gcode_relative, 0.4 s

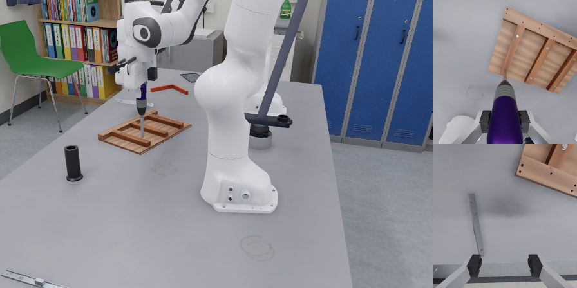R 564 -177 107, 0 0 -100, 4 100 0, 60. L 392 140 204, -1 1 -100, 0 -100 -1, 35. Camera -71 1325 632, 15 -89 -44, -98 -19 5

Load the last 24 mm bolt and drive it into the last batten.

T2 G91 G1 X0.0 Y0.0 Z-6.6 A0.0 B0.0 C0.0 S0.2
